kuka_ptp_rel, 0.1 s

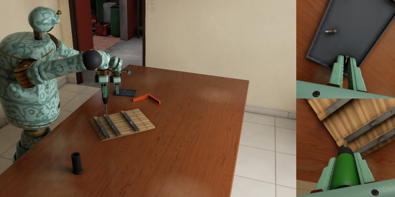R joints 119 15 -110 110 125 -84 114, 419 -24 166, 2 0 -100, 0 -100 0, 34. L joints 47 48 -44 100 97 -118 -102, 485 312 15, 0 0 -100, 4 -100 0, 10. Torso joints 261. Base. Camera 504 -1623 937, 9 89 -45, 100 -10 1

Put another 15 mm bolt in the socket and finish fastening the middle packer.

R: PTP_REL {A1 -0.27, A2 0.02, A3 0.00, A4 -0.46, A5 0.29, A6 -0.10, A7 -0.49}
R: GRIP(0.0)
